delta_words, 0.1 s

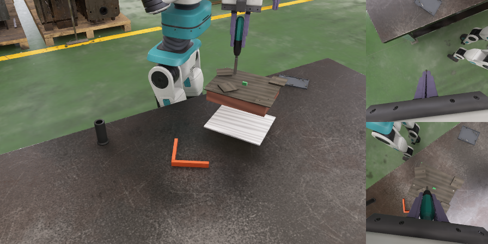R 195 452 1089, 0 100 0, 97 0 -23, 27. L 506 541 1798, 0 100 1, -96 0 -28, 2. Base. Camera 802, 0 59 81, 100 0 0

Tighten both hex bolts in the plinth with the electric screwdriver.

R left 15 up 1 away 4 ccw 25 close 27 L right 0 close 2 B500500500
